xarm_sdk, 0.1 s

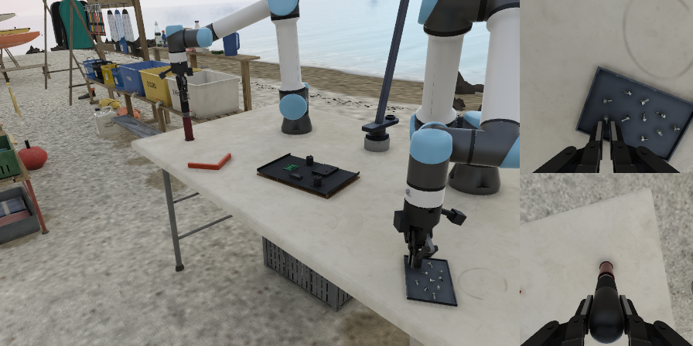R 499 -694 214, 0 0 -100, -26 -97 0, 36. L 570 531 32, 0 0 -100, 55 84 0, 8. Camera 1263 898 590, -54 -73 -41, -79 61 -6
right.set_servo_cartesian([498.6, -694.4, 214.5, 180.0, -0.1, -15.0])
right.set_gripper_position(360)
left.set_servo_cartesian([569.7, 530.8, 32.2, -179.8, 0.0, 146.7])
left.set_gripper_position(84)

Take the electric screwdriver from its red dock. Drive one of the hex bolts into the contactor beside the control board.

right.set_servo_cartesian([498.4, -694.5, 214.5, 179.9, -0.1, -15.0])
right.set_gripper_position(206)
left.set_servo_cartesian([569.7, 530.9, 30.0, -179.9, 0.0, 146.7])
left.set_gripper_position(92)
